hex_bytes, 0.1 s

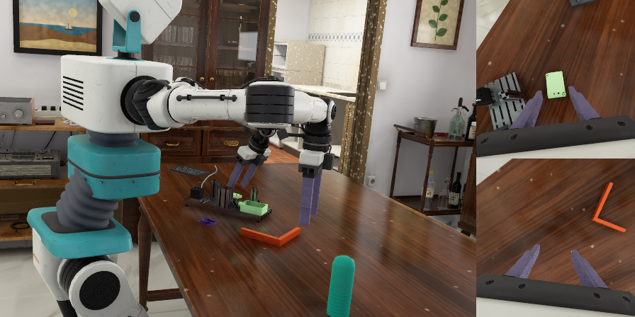R 202 383 1170, 0 100 0, 35 0 94, 78. L 31 475 1740, -33 90 29, 66 0 75, 65. Base. Camera 1292, 2 21 98, 100 -7 0

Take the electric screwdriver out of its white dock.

8057FD7838008008006368388017938008008007E2800800800
